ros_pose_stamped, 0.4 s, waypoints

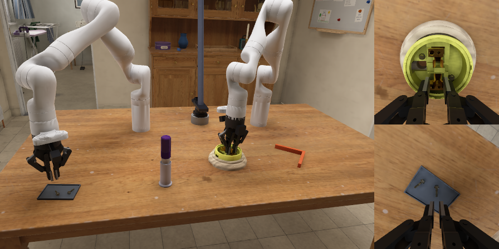R 561 -629 83, 0 0 -100, 47 -88 0, 9. L 451 18 72, -1 0 -100, -24 97 0, 22. Camera 1357 -371 578, -90 20 -39, 20 98 4
right_pose: {position: {x: 0.5606, y: -0.6288, z: 0.0827}, orientation: {x: 0.971, y: 0.240, z: 0.000, w: 0.001}}
right_gripper: {position: 0.0086}
left_pose: {position: {x: 0.4513, y: 0.0178, z: 0.0725}, orientation: {x: 0.121, y: -0.993, z: -0.001, w: 0.005}}
left_gripper: {position: 0.0225}

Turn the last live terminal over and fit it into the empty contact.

right_pose: {position: {x: 0.5606, y: -0.6288, z: 0.0827}, orientation: {x: 0.970, y: 0.242, z: 0.000, w: -0.002}}
right_gripper: {position: 0.0093}
left_pose: {position: {x: 0.4515, y: 0.0177, z: 0.0706}, orientation: {x: 0.121, y: -0.993, z: 0.000, w: 0.007}}
left_gripper: {position: 0.0000}
